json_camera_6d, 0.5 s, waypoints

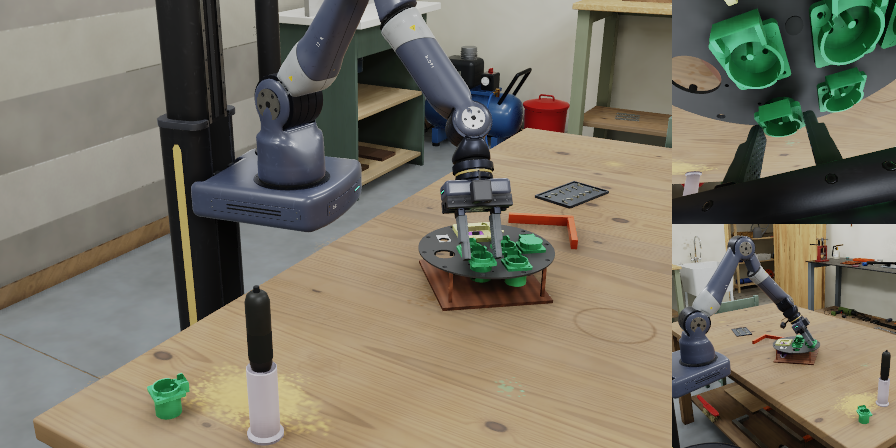R 243 47 1359, 6 98 -21, 99 -5 10, 42. Base. Camera 652, -2 -93 -38
{"arm": {"position": [0.243, 0.047, 1.359], "rotation": [-0.084, 0.214, 0.973, 0.994, -0.046, 0.095], "gripper": 0.042}, "base": [0.000, 0.000, 0.000]}

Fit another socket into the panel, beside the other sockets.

{"arm": {"position": [0.244, 0.057, 1.362], "rotation": [-0.083, 0.214, 0.973, 0.994, -0.048, 0.095], "gripper": 0.032}, "base": [0.000, 0.000, 0.000]}
